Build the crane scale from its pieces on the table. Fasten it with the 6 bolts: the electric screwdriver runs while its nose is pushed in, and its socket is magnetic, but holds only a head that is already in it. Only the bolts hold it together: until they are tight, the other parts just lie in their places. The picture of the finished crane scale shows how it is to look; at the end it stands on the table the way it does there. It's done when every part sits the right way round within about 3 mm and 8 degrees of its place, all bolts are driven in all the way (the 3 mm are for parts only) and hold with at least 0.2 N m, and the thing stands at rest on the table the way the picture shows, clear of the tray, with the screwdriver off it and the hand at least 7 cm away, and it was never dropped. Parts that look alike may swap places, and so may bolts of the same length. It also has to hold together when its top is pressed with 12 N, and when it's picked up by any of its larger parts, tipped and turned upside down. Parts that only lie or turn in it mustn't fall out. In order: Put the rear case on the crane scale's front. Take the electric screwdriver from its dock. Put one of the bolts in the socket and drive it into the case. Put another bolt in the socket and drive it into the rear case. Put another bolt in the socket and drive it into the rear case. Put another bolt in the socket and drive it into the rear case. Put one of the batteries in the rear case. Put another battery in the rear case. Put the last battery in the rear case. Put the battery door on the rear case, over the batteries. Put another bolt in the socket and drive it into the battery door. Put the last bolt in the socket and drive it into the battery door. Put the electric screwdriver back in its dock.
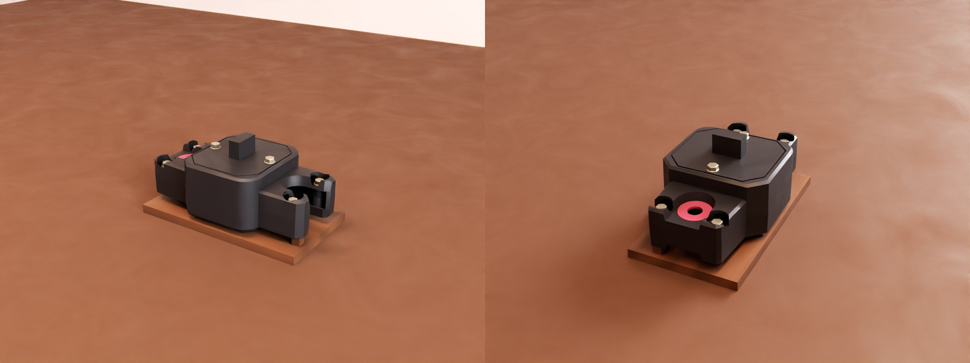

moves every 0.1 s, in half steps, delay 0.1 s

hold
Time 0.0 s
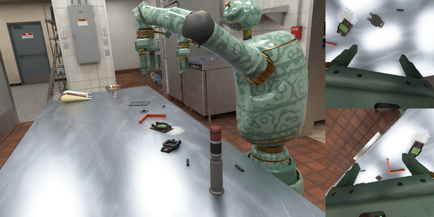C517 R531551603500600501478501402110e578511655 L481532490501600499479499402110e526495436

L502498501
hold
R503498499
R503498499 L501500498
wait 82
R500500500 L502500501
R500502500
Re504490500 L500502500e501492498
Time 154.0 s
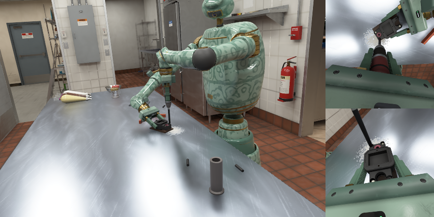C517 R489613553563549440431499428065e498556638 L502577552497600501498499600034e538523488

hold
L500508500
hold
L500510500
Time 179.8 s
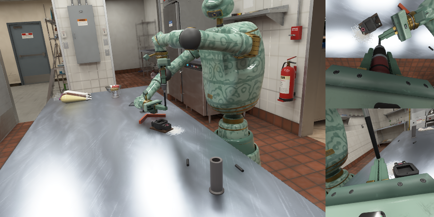C517 R496593570572501430430499428001e499561659 L497558573498600501494499600034e528504506

L502500501
hold
hold
hold
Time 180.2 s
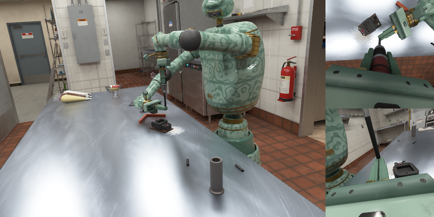C517 R496593570572501430430499428002e499561659 L497558573498600501498498600034e528505506

hold
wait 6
R500498500500500500515
R500498500500500500514
hold
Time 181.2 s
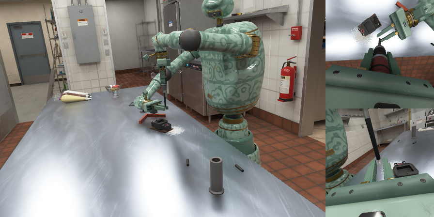C517 R496593570572501430430499428016e499561658 L497558573497600502497498600034e528505506

hold
R502500501500500500507 L502494501
R502502501 L502490501
R503504499499500502519 L502486501
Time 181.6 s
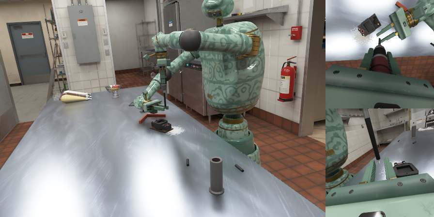C517 R496593570572501430430499428023e499561658 L497558573497600502497498600034e528505506

R500506496501500503500 L502486501
R494508490508500506522 L500488500
R486510479515500514500 L500492500
R477514466522500524514 L498496499
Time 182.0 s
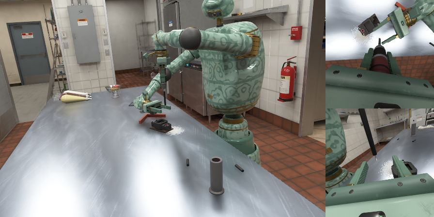C517 R496595568572506431431499428064e499561657 L497556573497600502497498600034e528503506

R467514454530500530500 L492498494
R461520452533502532506 L480502486
R467530459528502529500 L464508478
R478538471519500521500 L452514471499500502500
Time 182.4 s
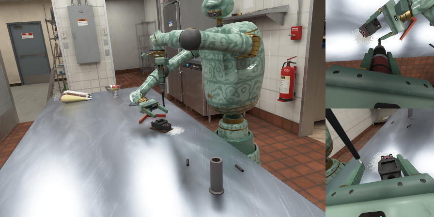C517 R489599559568534435431499428084e495554649 L494556571497600502497498600034e528504506

R489546486510500512500 L440518468
R496550496504500504495 L440522468
R500544500 L451532473
R501530498 L467540481
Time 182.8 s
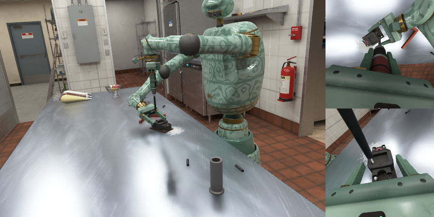C517 R487609556565543437431499428079e496554639 L482561565497600502497498600034e527509506

R503518499 L484542492
R502508501502500501460 L495538497
R502502501502500501460 L500530500
R502502501500500500490 L502516501
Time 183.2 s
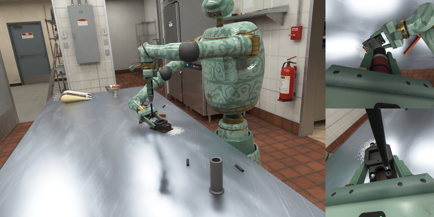C517 R487612556565543437431499428065e499556635 L479570563497600501497498600034e526516507

R502502501500500500490 L502506501
R502500501501500503490
hold
hold
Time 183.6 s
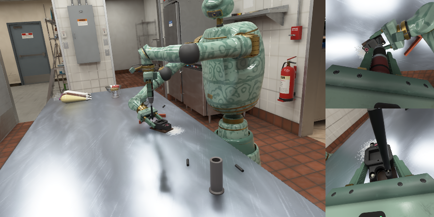C517 R487612556565543437431499428065e499556635 L479572563497600502497498600034e526518507

hold
L502496501
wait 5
R500502500500500500500
hold
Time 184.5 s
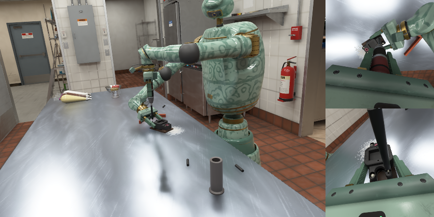C517 R487612556565543437431499428065e498556636 L479572563497600502497498600034e526518507

hold
hold
hold
hold
hold
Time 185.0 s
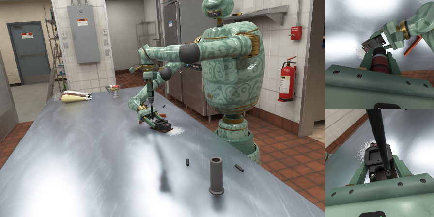C517 R487612556565543437431499428065e499556635 L479572563497600502497498600034e526518507

hold
hold
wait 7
L500500500
L500504500
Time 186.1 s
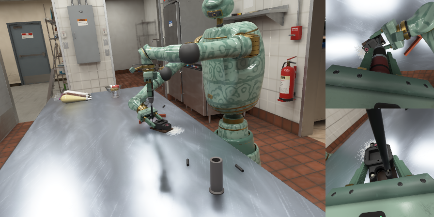C517 R487612556565543437431499428065e499556635 L479572563497600501497498600034e526518507

L502508501
L502508501
L500506500
hold
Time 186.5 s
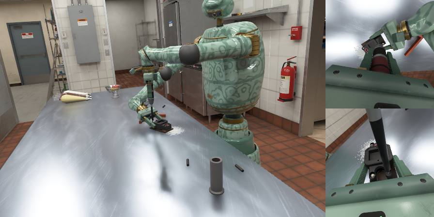C517 R487612556565543437431499428065e499556635 L479574563497600501497498600034e526519507

hold
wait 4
L502502501
L502508501
L502512501
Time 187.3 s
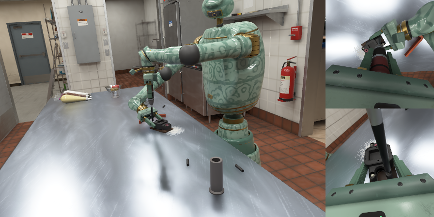C517 R487612556565543437431499428065e499556635 L479575563497600501497499600034e526520507

L500510500
L500510500
L500512500
hold
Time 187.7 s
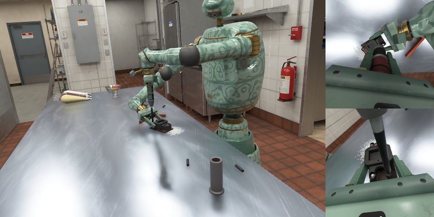C517 R487612556565543437431499428065e499556635 L479576563497600501498499600034e526521507

hold
L503508499
hold
hold
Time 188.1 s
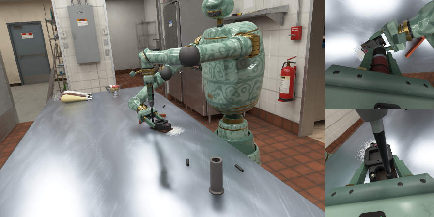C517 R487612556565543437431499428065e499556635 L479577563496600501498499600034e526521507

L500510500
hold
hold
hold
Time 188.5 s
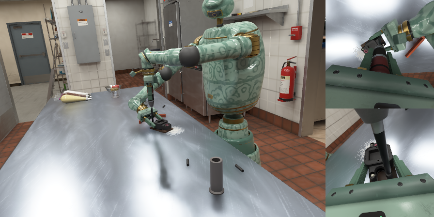C517 R487612556565543437431499428065e499556635 L479577563497600501498499600034e526521507

hold
L503510499
hold
L500510500
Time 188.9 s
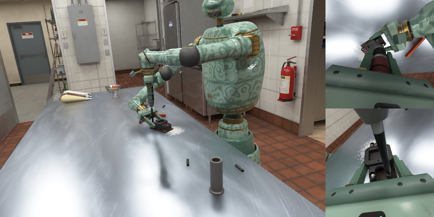C517 R487612556565543437431499428065e499556635 L479577563496600501497499600034e526521507

L500510500
hold
hold
hold
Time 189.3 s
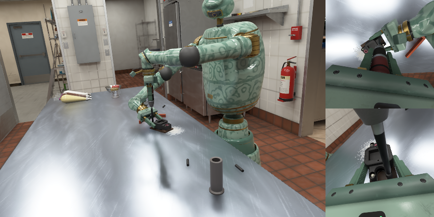C517 R487612556565543437431499428065e499556635 L479577563497600501498499600034e526521508

hold
hold
L500510500
hold
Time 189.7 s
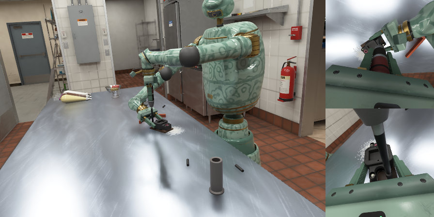C517 R487612556565543437431499428065e499556635 L479577563497600501498499600034e526522507

hold
L503510499
hold
hold
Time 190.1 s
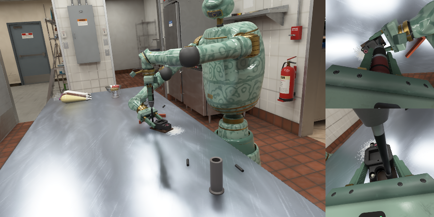C517 R487612556565543437431499428065e499556635 L479577563496600501498499600034e526522508

L500510500
hold
hold
hold
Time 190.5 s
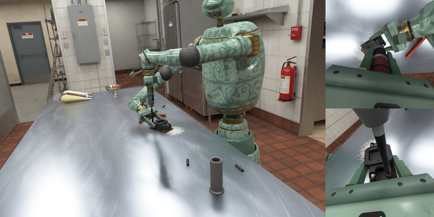C517 R487612556565543437431499428065e499556635 L479577563497600501498499600034e526522508

hold
L501510498
hold
hold
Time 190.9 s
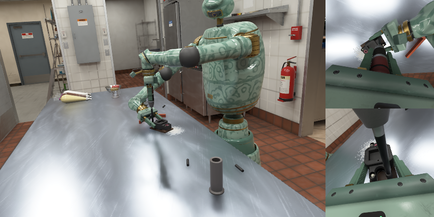C517 R487612556565543437431499428065e499556635 L479578563497600501498499600034e526522507

L502510501
hold
hold
L501510498
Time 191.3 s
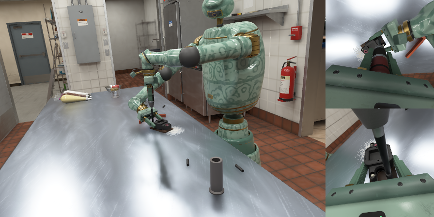C517 R487612556565543437431499428065e499556635 L479578563496600501497499600034e526522507

hold
hold
L500510500
hold
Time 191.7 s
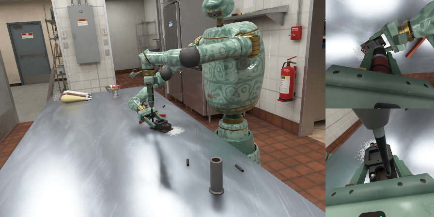C517 R487612556565543437431499428065e499556635 L479578563496600501497498600034e526522507

hold
hold
L501510498
hold
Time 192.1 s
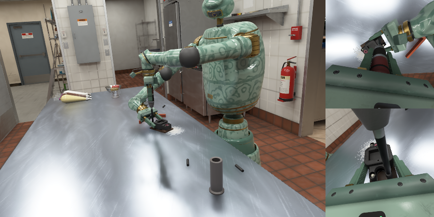C517 R487612556565543437431499428065e499556635 L479578563497600501498499600034e526522508

hold
L502510501
hold
hold
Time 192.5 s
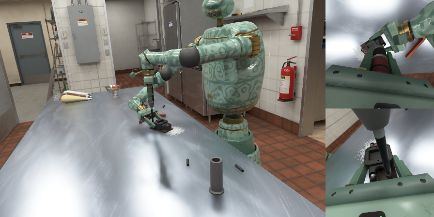C517 R487612556565543437431499428065e499556635 L479578563496600501497499600034e526522507

hold
hold
hold
Le504548502
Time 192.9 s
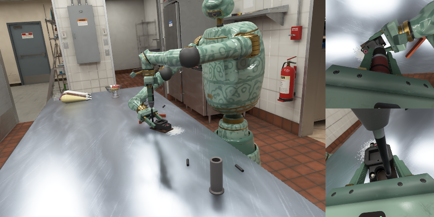C517 R487612556565543437431499428065e499556635 L479578563496600501497499600034e526522507

hold
L501512498
hold
hold
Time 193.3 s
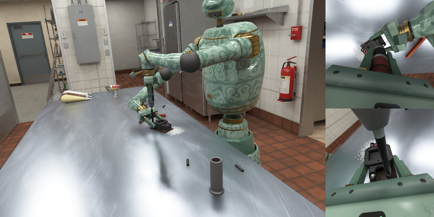C517 R487612556565543437431499428065e499556635 L479578563496600501497499600034e527527508

hold
hold
hold
hold
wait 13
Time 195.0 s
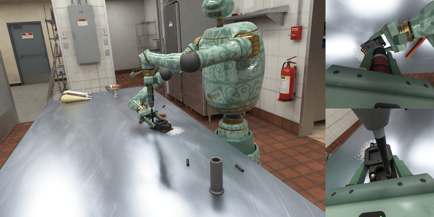C517 R487612556565543437431499428065e499556635 L479578563496600501497499600034e527527508

hold
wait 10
L501508498
L501504498
L501496498
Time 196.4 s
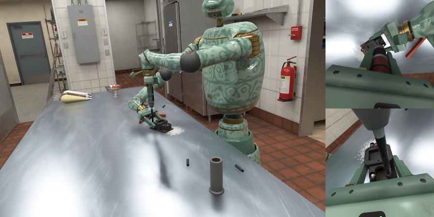C517 R487612556565543437431499428065e499556635 L479578563496600502497498600034e527527508

L500486500
L500470500
L500446500
L500428500
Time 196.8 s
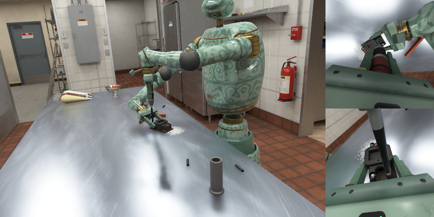C517 R487612556565543437431499428065e498556636 L479574563497600502497498600034e526525507

R500500500502500501519 L500416500
L502418501
L502428501
R498494504 L502448501
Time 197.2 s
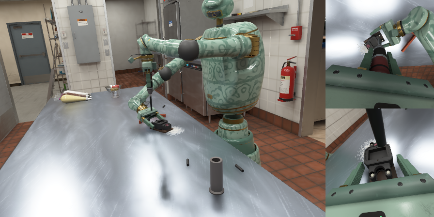C517 R487612556565543437431500428084e498556635 L479556563497600502497498600034e526512508

R495488506 L502466501
R488478514 L502484501
R483468521
R479456523
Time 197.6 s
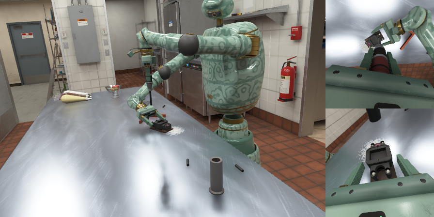C517 R485609558565544437431499428084e497555638 L479552563497600502497498600034e526509508

R479446523
R484446519
R488450514
R495462506
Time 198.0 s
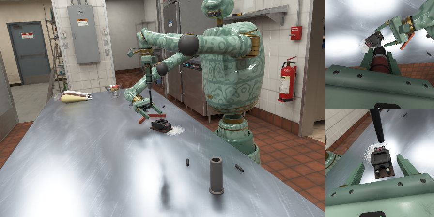C517 R481599562565544437431499428084e493550646 L479552563497600502497498600034e526509508

R498472504
hold
R502494501
hold
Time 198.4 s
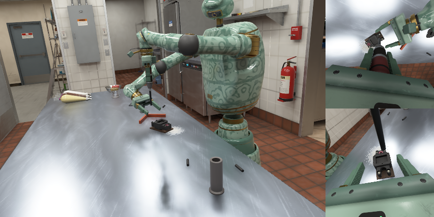C517 R480594563565543437431500428084e491547649 L479552563497600502497498600034e526509508

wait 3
B500502500
B499507500
R501500498 B498513500
B498521500
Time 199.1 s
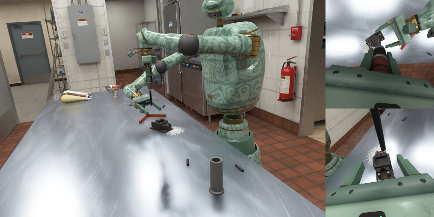C517 R481594561565543437431500428084e492547648 L479552562497600501497499600034e527509507

B497528501
B496534501
B495540500
B495546500
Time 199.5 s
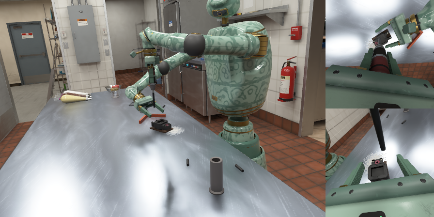C517 R486594549565543437431500428084e496547637 L484552550497600501497499600034e531509497

B494551501
B494555501
B494558501
B493561501
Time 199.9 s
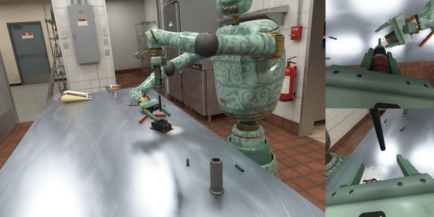C517 R494594529565543438431500428084e504547618 L493552530497600502497498600034e539509478

B492564501
B492564501
B493565501
B493565501
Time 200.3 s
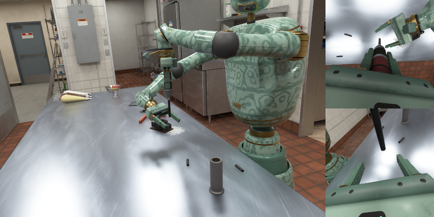C517 R505594504565543438431500427084e514547593 L504552505497600502497498600034e550509453

B493565501
B493562501
B493560500
B494556500
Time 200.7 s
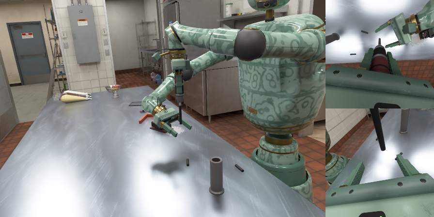C517 R517594477565543438431500427084e527547563 L515552477497600502497498600034e563509423

B494552501
B494548501
B495541501
B496535500
